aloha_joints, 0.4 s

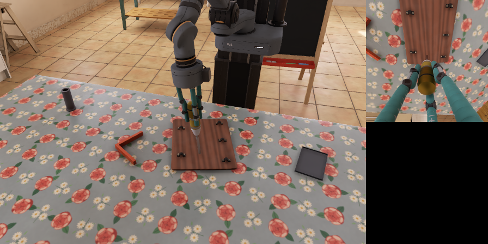R joints 20 -13 44 84 -4 60 -90, 644 -58 193, 3 15 -99, -87 49 5, 36. Torso joints 803. Base. Camera 1398 141 766, -76 -24 -60, -29 96 -1
[0.344, -0.224, 0.770, 1.470, -0.076, 1.048, -1.573, 0.28, 0.803, 0.000, 0.000, 0.000]

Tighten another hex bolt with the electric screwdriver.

[0.289, -0.187, 0.821, 1.312, -0.318, 1.179, -1.464, 0.00, 0.803, 0.000, 0.000, 0.000]
